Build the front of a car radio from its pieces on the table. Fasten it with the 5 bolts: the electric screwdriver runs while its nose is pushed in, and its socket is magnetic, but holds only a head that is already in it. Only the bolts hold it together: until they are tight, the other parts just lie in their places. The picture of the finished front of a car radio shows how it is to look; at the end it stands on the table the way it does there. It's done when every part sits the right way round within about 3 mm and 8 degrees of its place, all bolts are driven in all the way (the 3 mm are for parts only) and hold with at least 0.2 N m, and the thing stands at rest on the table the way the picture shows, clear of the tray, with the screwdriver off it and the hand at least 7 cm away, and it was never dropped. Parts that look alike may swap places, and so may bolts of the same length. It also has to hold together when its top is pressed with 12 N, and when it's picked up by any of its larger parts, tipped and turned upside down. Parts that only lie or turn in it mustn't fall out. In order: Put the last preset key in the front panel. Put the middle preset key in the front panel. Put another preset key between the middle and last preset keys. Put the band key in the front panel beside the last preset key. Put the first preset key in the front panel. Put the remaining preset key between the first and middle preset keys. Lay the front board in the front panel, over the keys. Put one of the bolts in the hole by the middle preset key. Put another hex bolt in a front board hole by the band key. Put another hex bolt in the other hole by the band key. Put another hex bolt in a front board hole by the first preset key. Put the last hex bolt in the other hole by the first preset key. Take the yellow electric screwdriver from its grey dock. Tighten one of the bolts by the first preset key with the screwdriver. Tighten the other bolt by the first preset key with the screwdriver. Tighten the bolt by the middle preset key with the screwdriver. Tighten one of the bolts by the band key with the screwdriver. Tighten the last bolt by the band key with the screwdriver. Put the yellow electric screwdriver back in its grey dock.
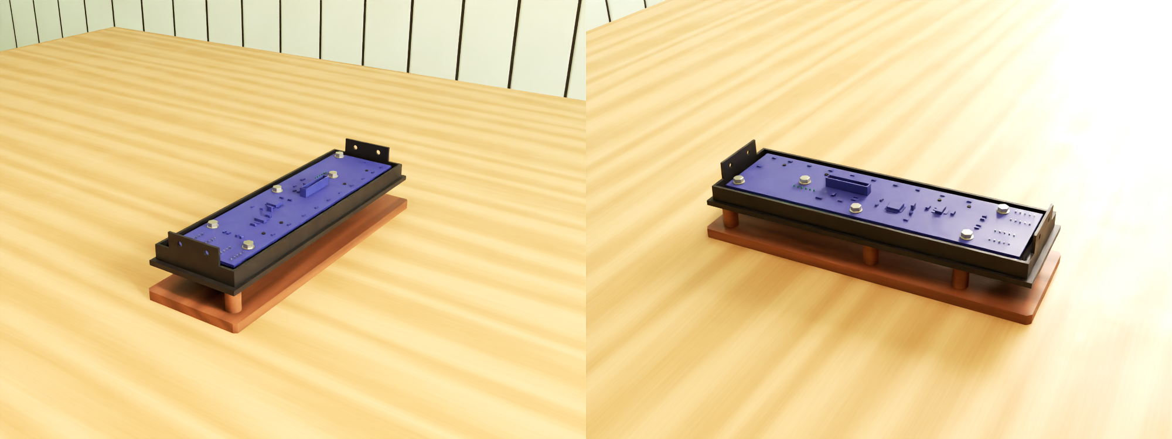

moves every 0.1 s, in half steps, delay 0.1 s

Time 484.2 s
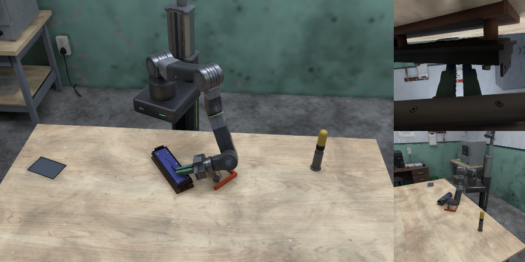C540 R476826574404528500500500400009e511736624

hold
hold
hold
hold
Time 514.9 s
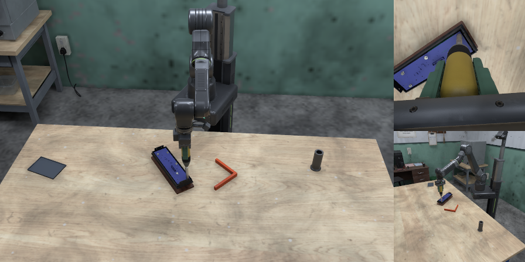C540 R487794567499600500503500400036e504682641

hold
R500506503
hold
hold
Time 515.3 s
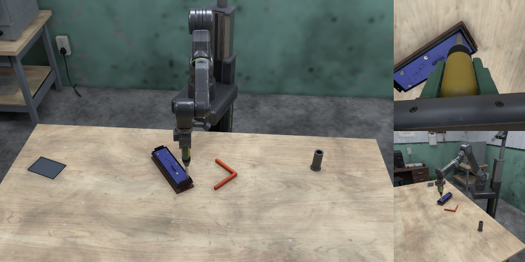C540 R487794567499600500504500400036e505682641

R500506503
hold
hold
hold
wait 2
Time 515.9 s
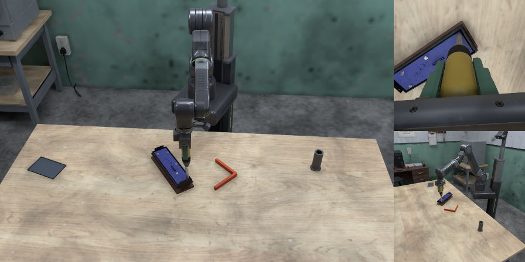C540 R487794567499600500503500400036e504682641

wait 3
R500504503
R500502503
R498498507497500500500
R495496514492500496500
R486496525483500490500
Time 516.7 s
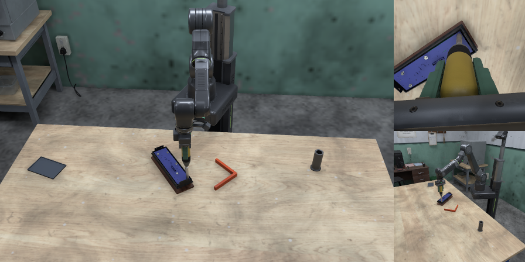C540 R487794567499600499503499400036e504682641

R480500537474500485500
R477504542470500483500
R476508545468500481500
R477512542470500483500
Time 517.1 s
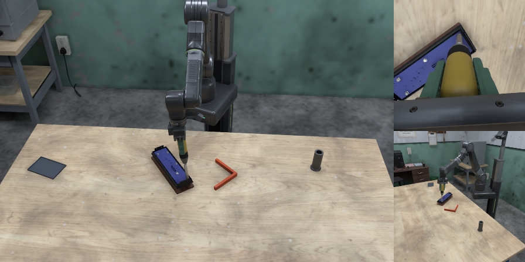C540 R483794574510598481502480402036e500676651

R477514540470500483500
R481510534476502488500
R485504526484502492500
R493498518492500496500
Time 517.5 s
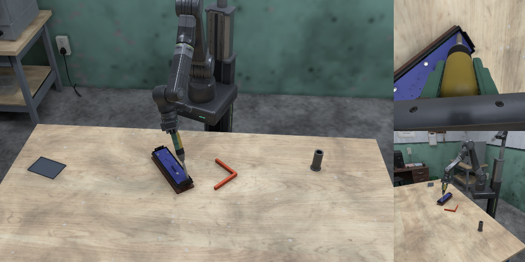C540 R478797581523588458497458409036e493673658

R497494510
R499494506
R500496503499500498500
R501496502
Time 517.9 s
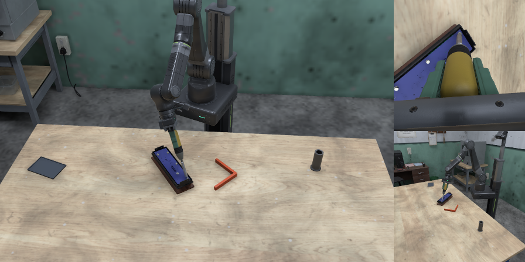C540 R477797584524586456497455411036e492672660

hold
hold
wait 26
R500490503
R498482504
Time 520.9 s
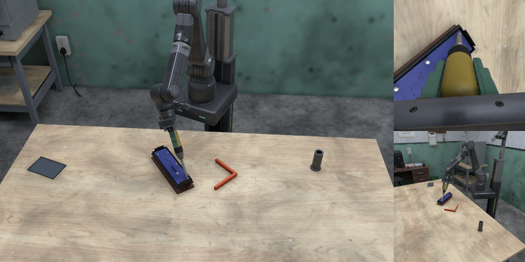C540 R477797584524586455496455411036e492672660

R497474502505500504500
R498470497513500508500
R503472488520500513500
R507476482526500515500
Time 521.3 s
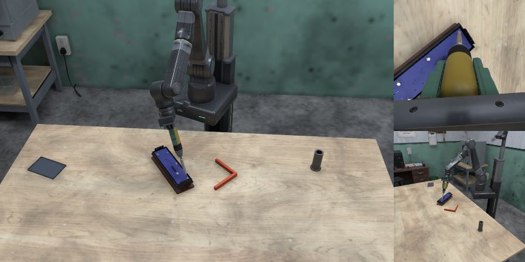C540 R477793583522589460498459409036e494671662

R507480480530500517500
R507482480532500519500
R507486480532500519500
R509490478529500518500
